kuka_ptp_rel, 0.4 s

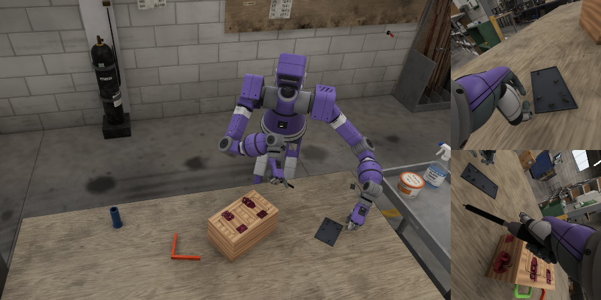R joints 77 14 -53 115 20 -102 11, 511 3 201, 27 -33 -91, 75 67 -2, 0, tips 65 96 78, 21 30 72, 6 27 61, -11 24 58. L joints 36 54 -6 83 75 -55 -9, 512 400 36, -2 -27 -96, -100 9 -1, 7, tips 17 -31 106, 18 -63 108, 7 -43 74, -10 -40 66. Torso joints 416. Base. Camera 1686 42 1386, -75 -17 -64, -25 97 3

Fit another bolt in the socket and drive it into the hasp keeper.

R: PTP_REL {A1 6.96, A2 3.70, A3 2.20, A4 1.60, A5 8.00, A6 3.40, A7 -14.53}
L: PTP_REL {A1 0.26, A2 -0.11, A3 -0.13, A4 -0.25, A5 -0.05, A6 -0.05, A7 -0.11}
